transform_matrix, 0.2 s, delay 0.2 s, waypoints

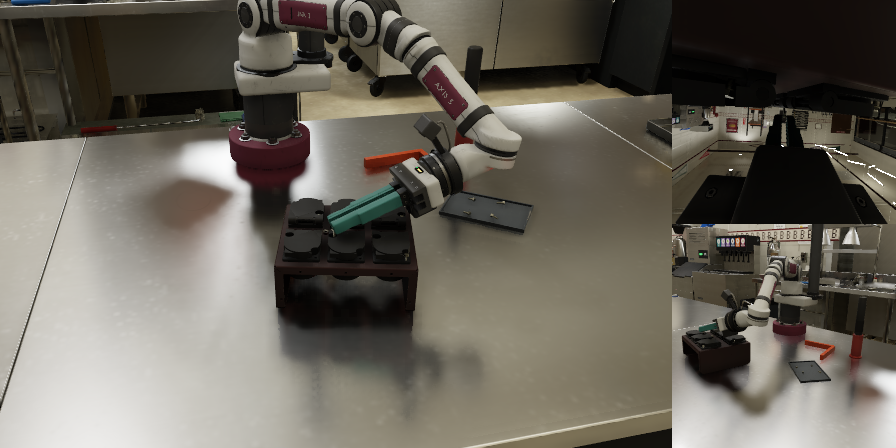R 508 32 114, 10 -94 -33, 100 10 1, 6. Camera 1201 -133 531, -84 19 -51, 22 98 1
matrix: -0.024 0.995 0.097 0.508 0.324 0.099 -0.941 0.032 -0.946 0.009 -0.325 0.114; gripper: 0.006

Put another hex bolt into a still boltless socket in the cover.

matrix: -0.020 0.996 0.093 0.507 0.325 0.094 -0.941 0.030 -0.946 0.011 -0.325 0.106; gripper: 0.004
